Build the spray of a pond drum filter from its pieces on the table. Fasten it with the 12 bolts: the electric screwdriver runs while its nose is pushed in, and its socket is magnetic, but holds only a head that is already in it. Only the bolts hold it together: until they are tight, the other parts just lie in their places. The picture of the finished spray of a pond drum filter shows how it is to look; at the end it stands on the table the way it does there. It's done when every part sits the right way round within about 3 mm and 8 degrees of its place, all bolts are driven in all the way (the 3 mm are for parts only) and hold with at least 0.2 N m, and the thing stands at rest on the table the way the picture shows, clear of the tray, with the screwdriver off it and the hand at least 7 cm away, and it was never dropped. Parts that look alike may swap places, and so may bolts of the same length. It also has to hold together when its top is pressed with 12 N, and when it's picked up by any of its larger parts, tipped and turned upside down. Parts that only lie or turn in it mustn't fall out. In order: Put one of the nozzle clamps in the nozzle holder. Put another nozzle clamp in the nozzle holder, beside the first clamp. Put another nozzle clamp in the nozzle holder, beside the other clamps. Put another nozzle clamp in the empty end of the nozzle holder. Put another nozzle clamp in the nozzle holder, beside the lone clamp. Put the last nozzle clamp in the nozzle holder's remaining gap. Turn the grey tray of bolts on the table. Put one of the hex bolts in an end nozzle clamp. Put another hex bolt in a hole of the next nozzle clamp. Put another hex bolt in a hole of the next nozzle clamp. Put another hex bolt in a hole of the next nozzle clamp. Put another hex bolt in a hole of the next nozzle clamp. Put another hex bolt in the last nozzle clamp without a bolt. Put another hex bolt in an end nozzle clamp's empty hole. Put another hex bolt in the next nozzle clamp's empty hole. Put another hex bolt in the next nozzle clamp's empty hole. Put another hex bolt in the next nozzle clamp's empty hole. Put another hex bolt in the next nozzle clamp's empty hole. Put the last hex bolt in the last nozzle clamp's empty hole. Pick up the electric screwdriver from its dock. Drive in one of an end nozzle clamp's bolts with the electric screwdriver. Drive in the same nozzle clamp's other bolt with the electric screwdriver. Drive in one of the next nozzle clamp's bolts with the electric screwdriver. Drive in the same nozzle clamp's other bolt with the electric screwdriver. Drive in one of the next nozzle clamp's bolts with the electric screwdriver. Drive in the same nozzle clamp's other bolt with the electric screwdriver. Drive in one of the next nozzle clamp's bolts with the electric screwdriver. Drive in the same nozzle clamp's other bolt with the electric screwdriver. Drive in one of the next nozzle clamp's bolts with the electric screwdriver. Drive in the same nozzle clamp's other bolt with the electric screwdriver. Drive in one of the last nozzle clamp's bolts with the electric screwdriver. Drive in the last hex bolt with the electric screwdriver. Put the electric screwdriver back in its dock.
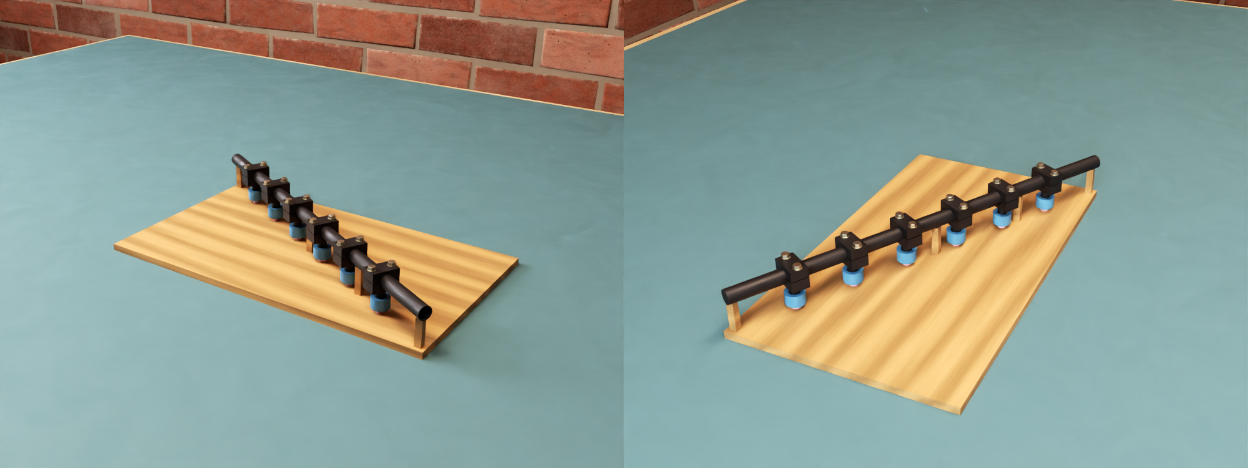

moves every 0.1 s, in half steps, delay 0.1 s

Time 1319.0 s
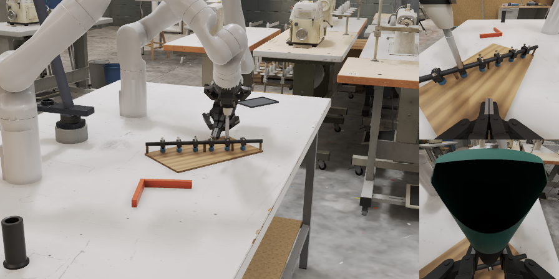C518 R512605653506564576600500493030e454504622 L504638673475558422405501532000e515515722

hold
hold
hold
hold
R498508501
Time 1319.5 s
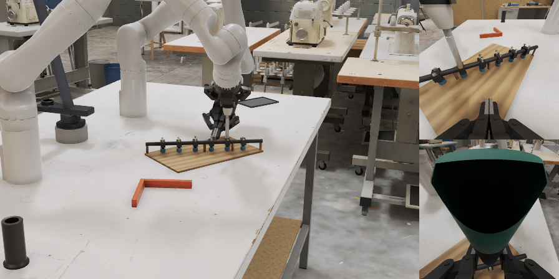C518 R512605653506564576600500493030e454504622 L504638673475558422405501532000e515515722

R500504500
R500496500
R498488501
R496482499
R493474498
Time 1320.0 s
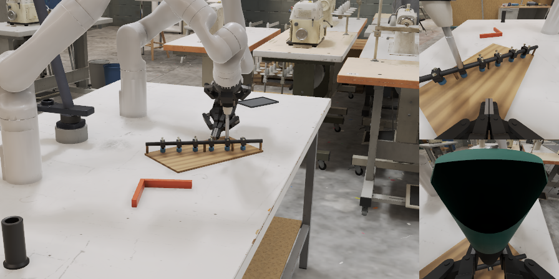C518 R512604653506564576600499493030e454504622 L504638673475558422405501532000e515515722

R485470493
R474482488
R464494481e486484497
R460496476
R463498479
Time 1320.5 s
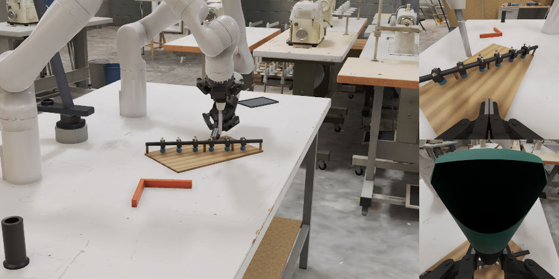C518 R506600650506565576600500493030e449499621 L504638673475558422405501532000e515515722

R471500485
R483500489
R494500494
hold
hold
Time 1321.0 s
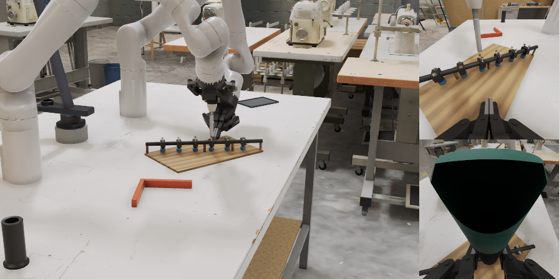C518 R500600647505565576600500493030e447497619 L504638673475558422405501532000e515515722

hold
hold
hold
hold
hold
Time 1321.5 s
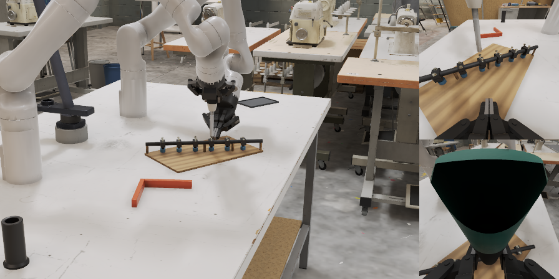C518 R501600647505565576600500493030e447497619 L504638673475558422405501532000e515515722

hold
hold
hold
hold
hold
hold
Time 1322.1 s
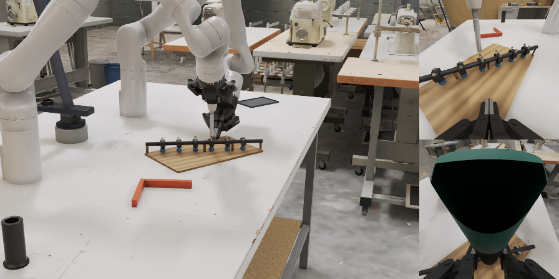C518 R501600647505565576600500493030e447497619 L504638673475558422405501532000e515515722

hold
hold
hold
hold
hold
